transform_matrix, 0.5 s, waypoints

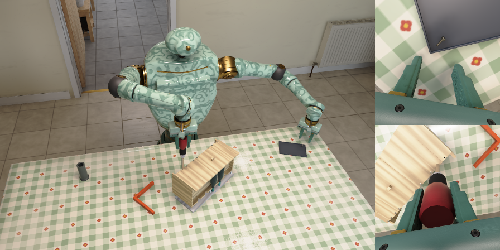R 533 -73 335, 2 0 -100, 1 -100 0, 36. L 316 665 41, 1 -1 -100, -74 -68 0, 44. Base. Camera 1487 -243 1318, -73 14 -67, 18 98 1
right matrix: 1.000 0.009 0.023 0.533 0.009 -1.000 0.002 -0.073 0.023 -0.002 -1.000 0.335; gripper: 0.036
left matrix: 0.677 -0.736 0.008 0.316 -0.736 -0.677 -0.011 0.665 0.013 0.002 -1.000 0.041; gripper: 0.044
base: 0.000 0.000 0.000

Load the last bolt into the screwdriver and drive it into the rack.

right matrix: 1.000 0.009 0.025 0.534 0.009 -1.000 0.001 -0.074 0.025 -0.001 -1.000 0.330; gripper: 0.000
left matrix: 0.677 -0.736 0.007 0.317 -0.736 -0.677 -0.011 0.665 0.013 0.002 -1.000 0.041
